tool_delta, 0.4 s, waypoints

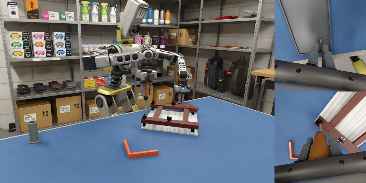R 52 305 1081, 0 100 0, 79 0 61, 35. L 334 475 1476, 0 100 1, -99 0 -12, 11. Base. Camera 507, 0 26 96, 100 -1 0

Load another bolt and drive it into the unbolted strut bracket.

R501500514500500501466 L501499517500500507500 B500500499
